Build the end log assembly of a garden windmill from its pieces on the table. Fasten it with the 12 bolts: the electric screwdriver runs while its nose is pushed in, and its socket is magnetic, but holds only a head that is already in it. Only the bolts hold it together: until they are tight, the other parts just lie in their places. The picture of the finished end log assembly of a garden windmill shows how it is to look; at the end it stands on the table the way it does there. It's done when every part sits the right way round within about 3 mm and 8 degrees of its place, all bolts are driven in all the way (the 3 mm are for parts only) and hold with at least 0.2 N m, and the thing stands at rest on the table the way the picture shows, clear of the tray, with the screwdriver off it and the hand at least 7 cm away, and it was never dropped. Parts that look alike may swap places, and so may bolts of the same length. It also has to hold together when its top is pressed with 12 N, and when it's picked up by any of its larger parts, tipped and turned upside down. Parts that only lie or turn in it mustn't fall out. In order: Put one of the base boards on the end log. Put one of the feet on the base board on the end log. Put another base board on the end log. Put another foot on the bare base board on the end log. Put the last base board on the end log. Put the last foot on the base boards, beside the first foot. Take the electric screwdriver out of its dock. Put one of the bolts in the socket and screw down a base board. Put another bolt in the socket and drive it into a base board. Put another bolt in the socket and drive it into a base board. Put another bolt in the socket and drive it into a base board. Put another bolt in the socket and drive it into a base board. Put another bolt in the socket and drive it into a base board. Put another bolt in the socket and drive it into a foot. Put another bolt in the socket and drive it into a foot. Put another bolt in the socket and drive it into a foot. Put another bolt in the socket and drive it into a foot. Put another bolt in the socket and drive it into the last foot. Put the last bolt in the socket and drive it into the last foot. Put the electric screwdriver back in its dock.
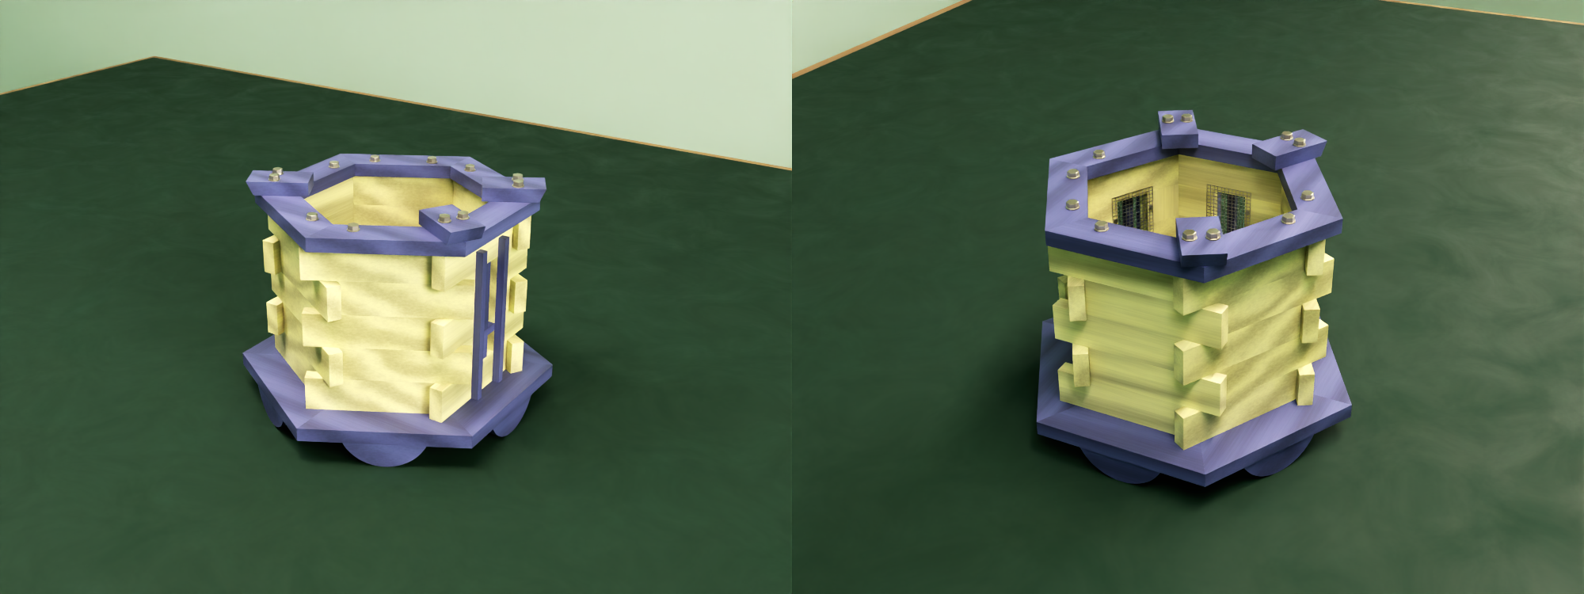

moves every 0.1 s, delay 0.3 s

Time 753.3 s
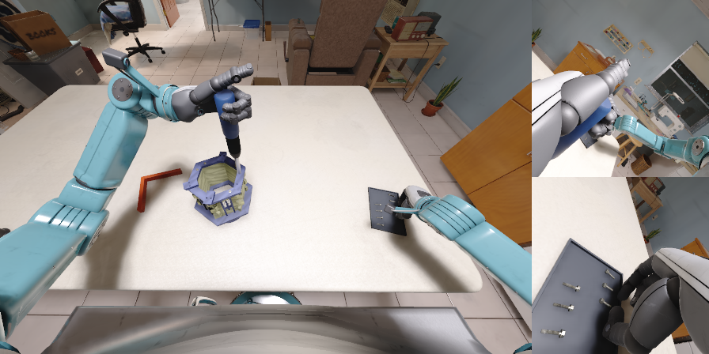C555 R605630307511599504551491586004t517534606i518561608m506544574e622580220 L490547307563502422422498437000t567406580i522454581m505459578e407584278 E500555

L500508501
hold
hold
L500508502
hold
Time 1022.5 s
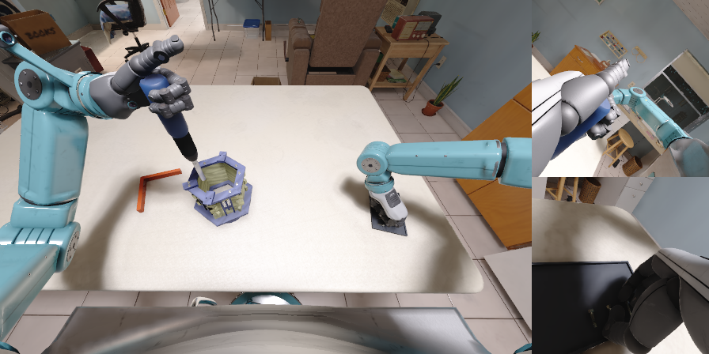C555 R590631305514599508547500412000t518536605i519558606m506544572e613546285 L472534297564498424424499436000t566405580i522454580m505460576e398585270 E500555

Rt500502500i500498500m500500497
Rt500503499i500497499m500500497
R500501500t500502500i500498500m500500497
Rt499498502i499502502m500500503
R500501500
R500501500
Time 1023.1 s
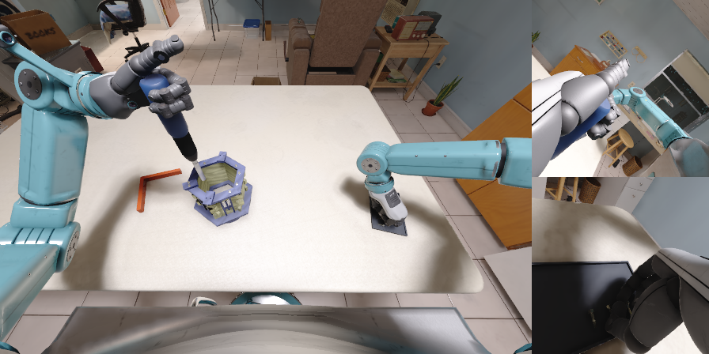C555 R590631305514599508547500412000t518540604i519554605m507544567e613546285 L472534297564498424424499436000t566405580i522454580m505460576e398585270 E500555

R500502500i500501501m500500502
Rm500500502
Rt500499501m500500502
Rm500500502
Rt501498501m500500502
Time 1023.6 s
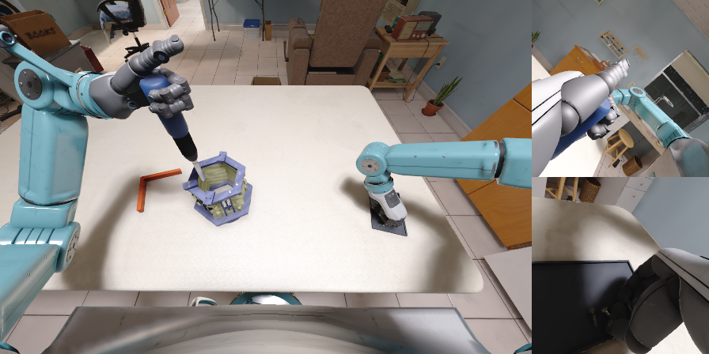C555 R590632305514599508547500412000t517538606i519556608m507544570e613547285 L472534297564498424424499436000t566405580i522454580m505460576e398585270 E500555

Rm500500502
hold
Rt500498501
hold
R500501500
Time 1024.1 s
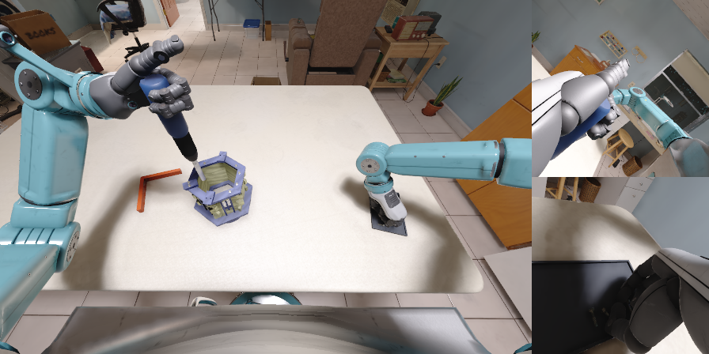C555 R590632305514599508548500412000t518538606i519556608m507543573e613547285 L472534297564498424424499436000t566405580i522454580m505460576e399585270 E500555

hold
Rt499498501i499501500
Rt500502501i500497501
Rt499504500i500495500
Rt500504500
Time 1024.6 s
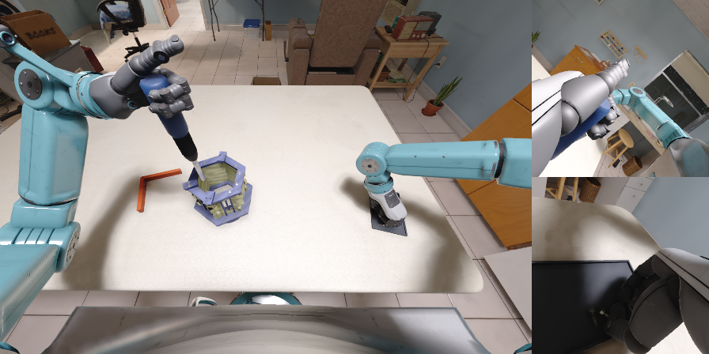C555 R590632305514599508547500412000t518537606i519556608m507543574e613547285 L472534297564498424424499436000t566405580i522454580m505460576e398585270 E500555

Rt500504500
Rt500500499
Rt501502498i501497498m500500499
Rt501503498i501495498m500500497
hold
R500500500m500500497
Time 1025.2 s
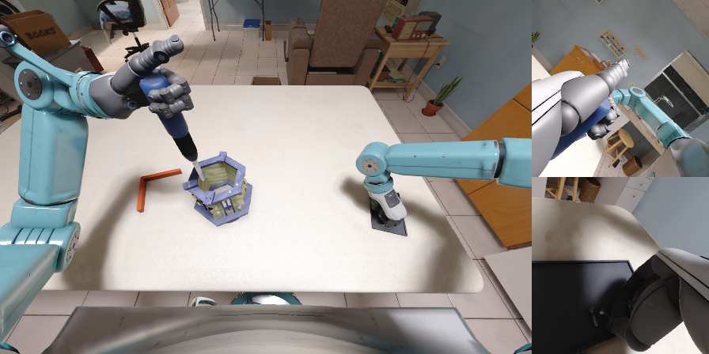C555 R590632305514599508547500412000t518540606i519552608m507543573e613547285 L472534297564498424424499436000t566405580i522454580m505460576e399585270 E500555

R500497500m500500497e507521488
R500500500t500503498i500497498
Rt500501499i500500499m500500501
Rt500498500i500504500m500499503
R500500500i500505500m499500505
Rt500498501m499500503
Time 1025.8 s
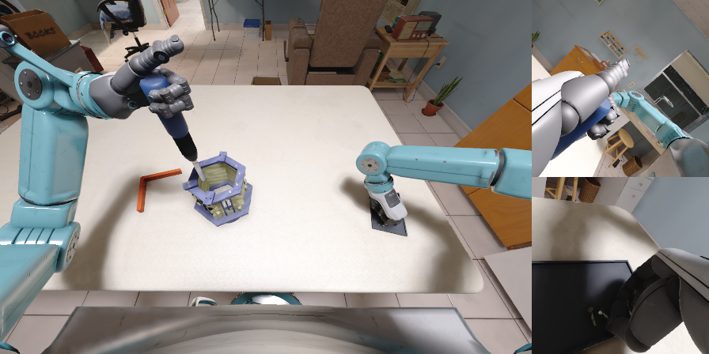C555 R590632305514599507547500412000t518540606i519551608m507544569e615552282 L472534297564498424424499436000t566405580i522454580m505460576e399585270 E500555

Ri499502500m500500502
Rt500496500i499504500m500500501
R500499500t500495500i499503500
R500497500t500494500
R500493500t500498500i500501500
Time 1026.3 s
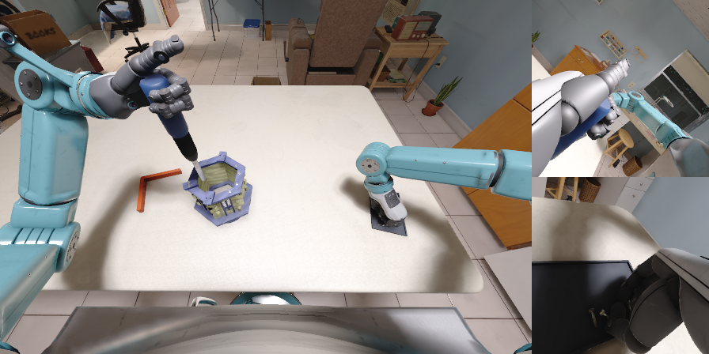C555 R590632305514599508547500412000t518538606i519556608m506543573e615552282 L472534297564498424424499436000t566405580i522454580m505460576e398585270 E500555

R499490500t500499500i500502500
R496487501
R493487502t500499500i500502500
R493490502
R495494501
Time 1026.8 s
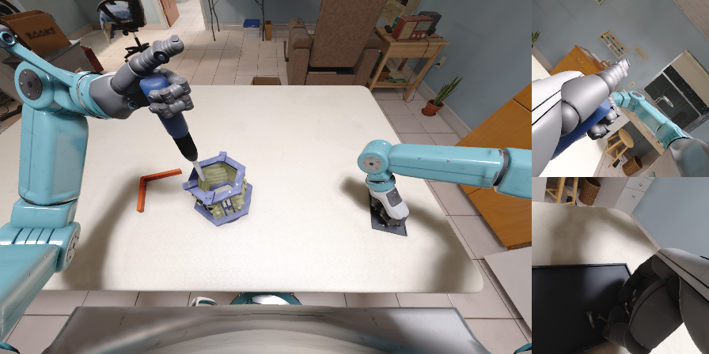C555 R590629305514599508547500412003t518534606i518559608m506543574e615551281 L472534297564498424424499436000t566405580i522454580m505460576e398585270 E500555

hold
hold
hold
hold
hold
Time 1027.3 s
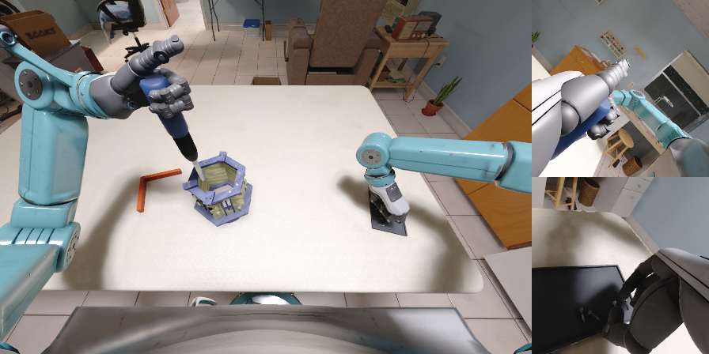C555 R588625306514599508547500412004t518533606i518561608m506543574e615550282 L472534297564498424424499436000t566405580i522454580m505460576e398585270 E500555

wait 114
R500502503500498500500t500502499i500498499m500500499
R499504505500496500500t500504499i500496499m500500497
R499506506500495500500
R500507506500495500500t500503499i500497499m500500497
R500507504500496500500t500502499m500500497
R499506502500497500500t500498501i500502501m500500502
R500503501t500497502
Rm500499503
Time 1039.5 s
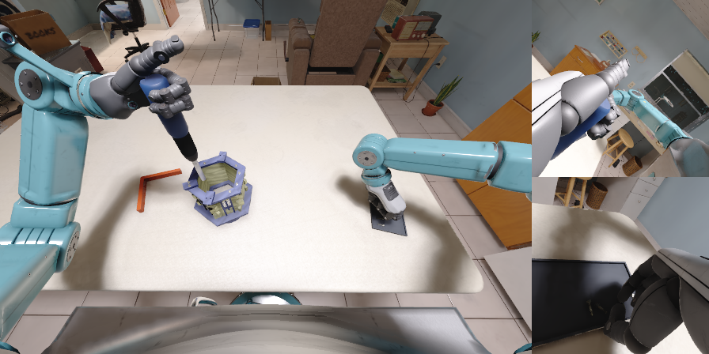C555 R587628309513599508554500416000t518537605i519557606m506543570e613551284 L472534297564498424424499436000t566405580i522454580m505460576e398585270 E500555

Rm500500502
R500500500m500501502
hold
hold
hold
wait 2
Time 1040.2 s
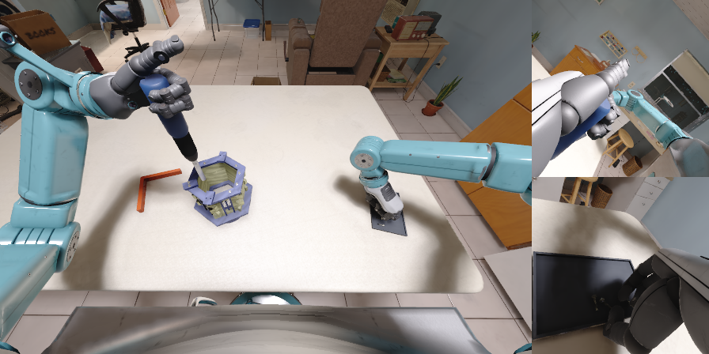C555 R587629309513599509555500417003t518534607i519560608m506544574e612551284 L472534297564498424424499436000t566405580i522454580m505460576e398585270 E500555

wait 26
R501500500
R503500501
R504501502
R504501502
R503501502
hold
hold
R500502500
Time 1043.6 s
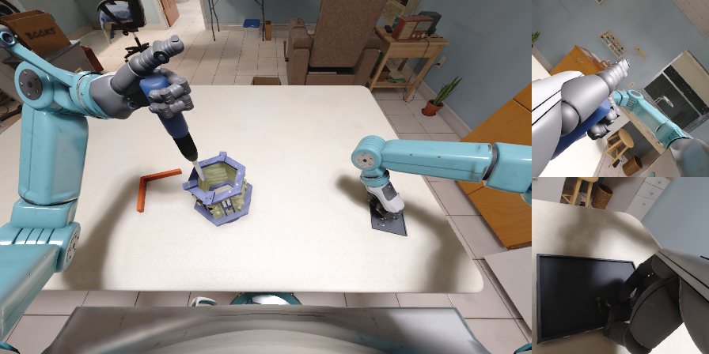C555 R589629310513599509555500417003t518534607i519560608m506544574e613551284 L472534297564498424424499436000t566405580i522454580m505460576e398585270 E500555

R500504500
R500505500
R501504500
hold
R500500500
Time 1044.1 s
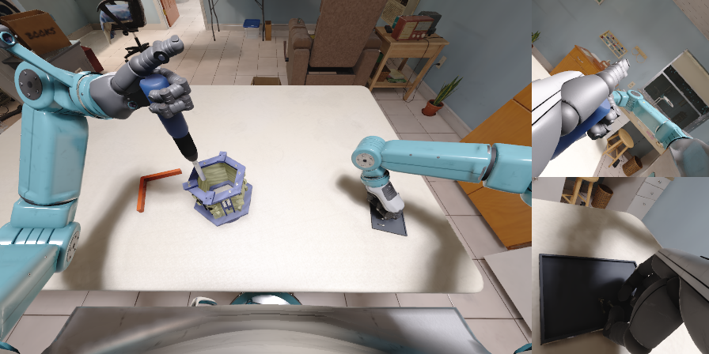C555 R589630310513599509555500417003t518534607i519560608m506544574e612552284 L472534297564498424424499436000t566405580i522454580m505460576e398585270 E500555

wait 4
R500501500
hold
R500502500
R501502499
R501502498
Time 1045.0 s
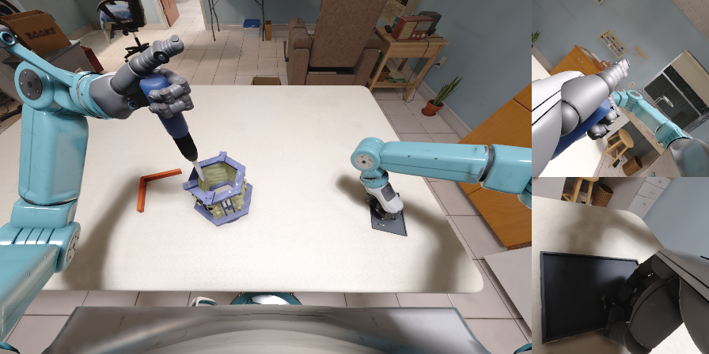C555 R589631310513599509555500417003t518534607i519560608m506544574e612552284 L472534297564498424424499436000t566405580i522454580m505460576e398585270 E500555

R502502497
R502501497
R502501497
hold
R501501498
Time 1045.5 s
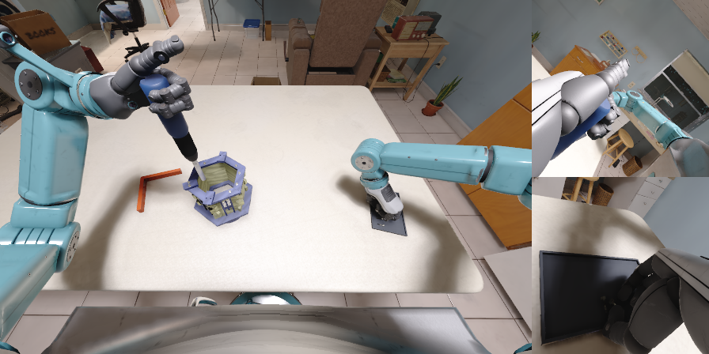C555 R590632310513599509555500417003t518534606i519560608m506544574e613553284 L472534297564498424424499436000t566405580i522454580m505460576e398585270 E500555

hold
Rt500501500i500499500
Rt500503499i500497499m500500498
Rt500505498i500495498m500500497
Rt500505498i501495498m500500497
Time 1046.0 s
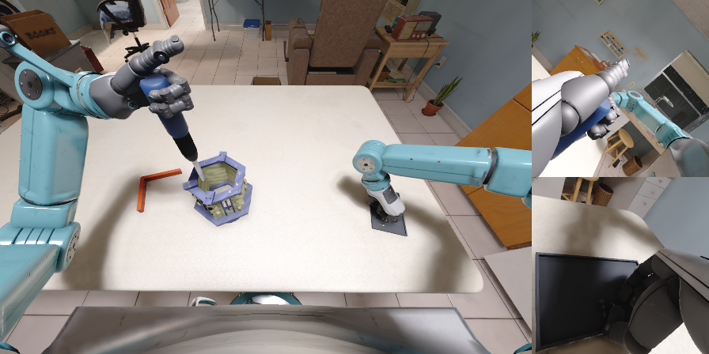C555 R590632309513599509555500417003t518534606i519560608m506544574e613553283 L472534297564498424424499436000t566405580i522454580m505460576e399585270 E500555

R500501500t500504498m500500497
Rt500503499m500500497
R500501500i500499500m500500497
Rt500502500i500498500m500500497
R500501500t500502500m500500497
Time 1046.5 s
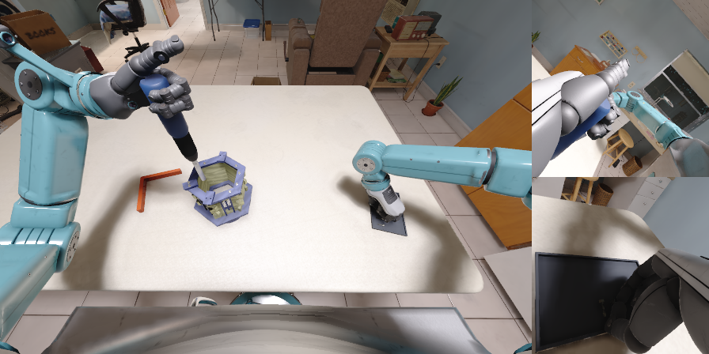C555 R590632309513599509555500417000t518539604i519554606m506544570e613553283 L472534297564498424424499436000t566405580i522454580m505460576e398585270 E500555

Rm500500497
Rt500501500i500499500m500500497
Rm500501499
Rt500500501i500500501m500500501
Ri500501501m500500503
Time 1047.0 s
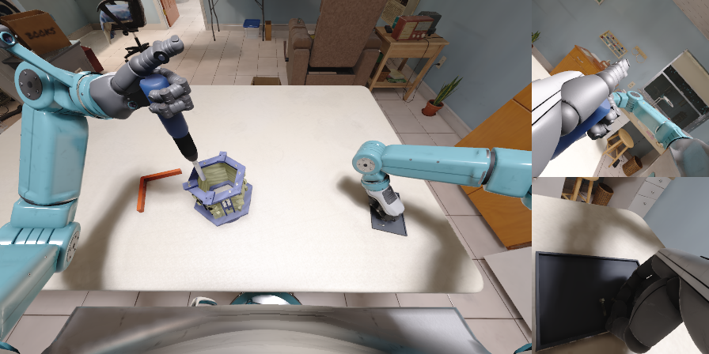C555 R590632309513599509555500417000t518540605i519554606m506544566e613553283 L472534297564498424424499436000t566405580i522454580m505460576e399585270 E500555

Rt500499501m500499504
Rt499499501m500500504
Rm500500503
Rm500500503
hold
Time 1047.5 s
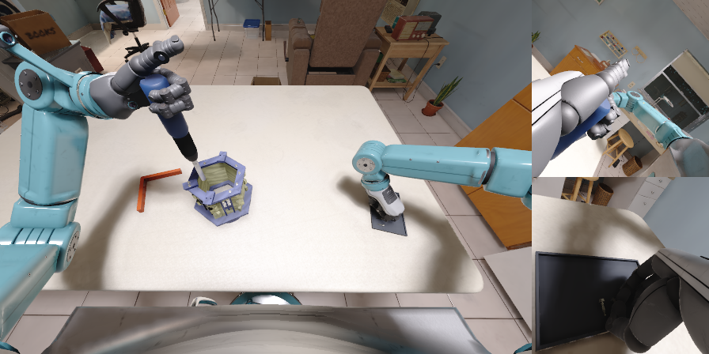C555 R590632309513599509555500417000t518540605i519554607m506544568e613553283 L472534297564498424424499436000t566405580i522454580m505460576e399585270 E500555

hold
Rm500500501
hold
Rm500500501
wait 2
R500501500
Rt500502499i500498499m500500499
Rm500500497
hold
Rm500500497
Rm500500497
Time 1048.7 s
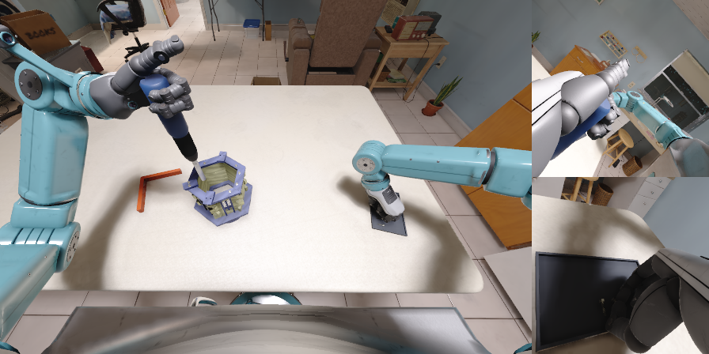C555 R590632309513599509555500417000t518540605i519554607m507543571e613553283 L472534297564498424424499436000t566405580i522454580m505460576e398585270 E500555

Rm500500497
hold
Rm500501498
Re503517491
hold
hold
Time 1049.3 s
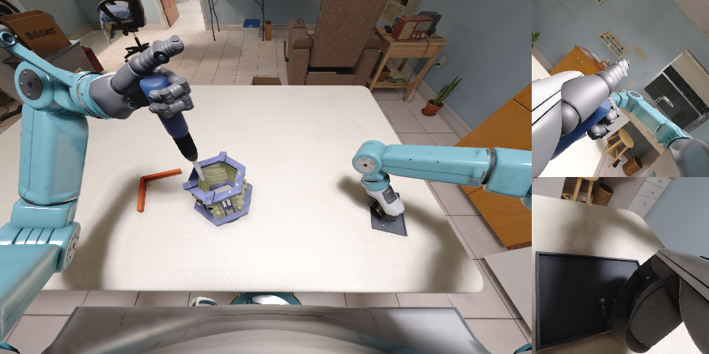C555 R590632309513599509555500417000t518540605i519554607m507544567e613553283 L472534297564498424424499436000t566405580i522454580m505460576e398585270 E500555

hold
hold
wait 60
R501498500
R500494500e501493502
R500490500i500498499e501487503
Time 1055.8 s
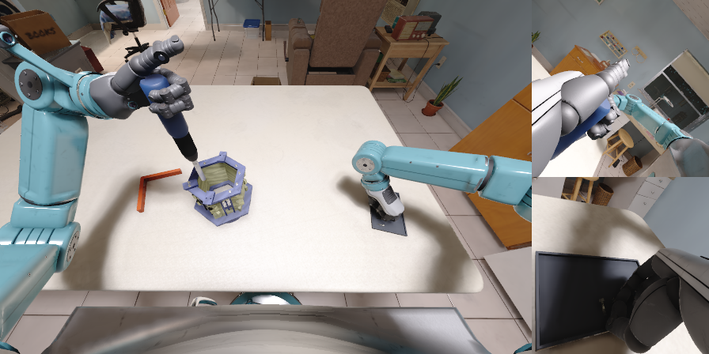C555 R590632309513599509555500417000t518540605i519554607m507544566e614557281 L472534297564498424424499436000t566405580i522454580m505460576e399585270 E500555

R500487500t500502499i501497499m500500499e501485504
R500488500m500500498
R500491500t500503499e501490502
R500495500m500500498
hold
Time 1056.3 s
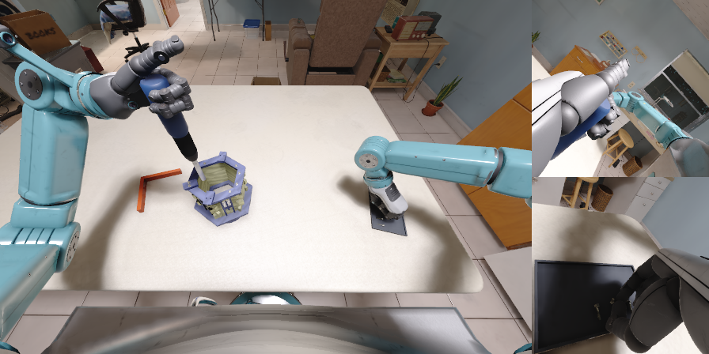C555 R590627309513599509555500417000t518540605i520553607m507545565e615552282 L472534297564498424424499436000t566405580i522454580m505460576e398585270 E500555

hold
hold
hold
Re499496502
Re497488506
Re495481509
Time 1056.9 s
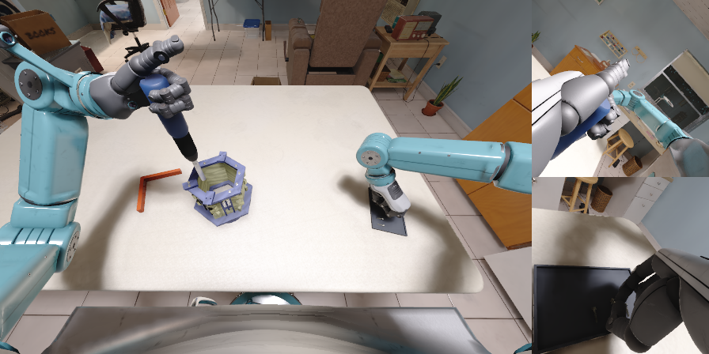C555 R590626309513599509555500417000t518540605i520553607m507545563e615550283 L472534297564498424424499436000t566405580i522454580m505460576e398585270 E500555

Ri500497498e493479510
R499499500e491478510
Re490478510
Re489478510
Re487478510
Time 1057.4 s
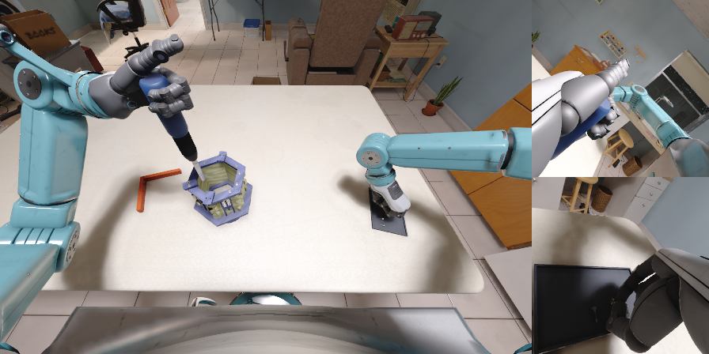C555 R590626309513599509555500417000t518540605i519553607m507545563e612541287 L472534297564498424424499436000t566405580i522454580m505460576e398584270 E500555

Re489482508
hold
R501500500
hold
R500500500
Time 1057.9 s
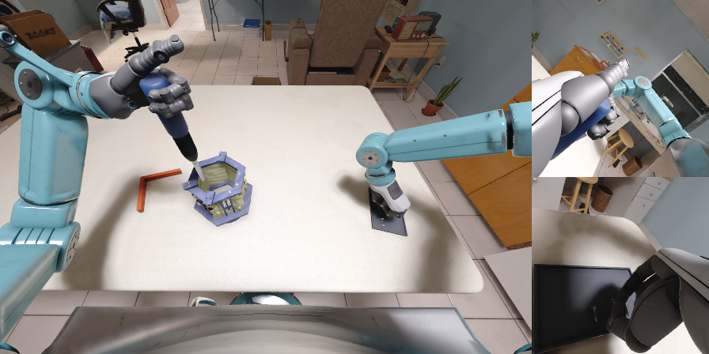C555 R590626309513599509555500417000t518540605i519553607m507544563e606532291 L472534297564498424423499436000t566405580i522454580m505460576e398585270 E500555

hold
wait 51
R499499500500502500500 L502498500
R497497500501504498500 L507495500
R493495500502509496500e498505501 L514490501
R488491501502515494500e498511501 L522484503
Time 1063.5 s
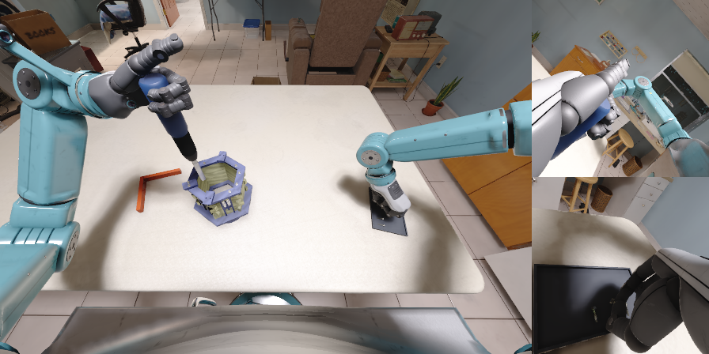C555 R590626309513599509555500417000t518540605i519553607m507544563e606532291 L472533297564498424424499436000t566405580i522454580m505460576e399584270 E500555

R485488501503520492500e495512504 L530477504
R482486502503524489500 L538473506501500501500
R480484503502526488500 L542472507
R479483504502527487500 L544476507
R479484504501527487500 L547483507
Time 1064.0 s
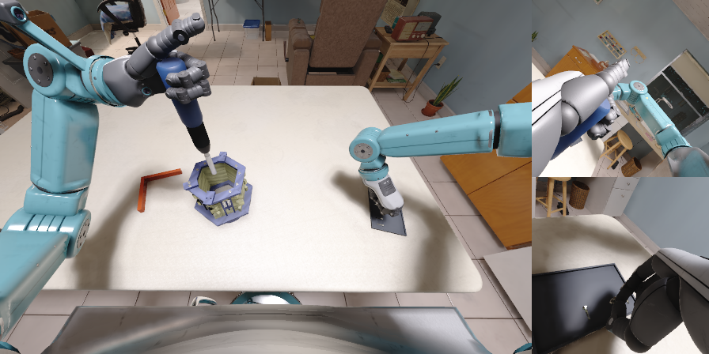C555 R584622307526596508531499405000t518540605i519553607m507544563e603537291 L482527297563498423423499437000t566405580i522454580m505460576e404580280 E500555

R478485504499527487500e479500511 L549489508
R478485504497527488500 L547493508
R479484505497527488500 L541496507
R480484505496528488500 L533498506
R480484505494528489500e483504507 L524500504
